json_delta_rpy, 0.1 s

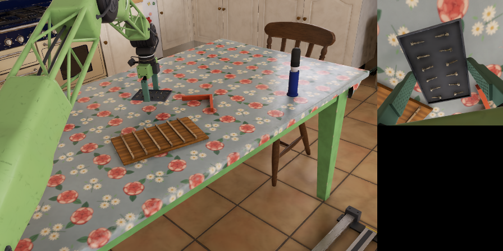R 1099 -66 67, 0 -1 -100, 98 -18 0, 96. Base. Camera -150 -360 633, 86 10 -50, 8 -99 -7

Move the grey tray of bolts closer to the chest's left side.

{"arm": {"position": {"x": -5.0, "y": 3.8, "z": -1.6}, "rotation": {"roll": 0.0, "pitch": 0.0, "yaw": -3.9}, "grip": 0.82}}
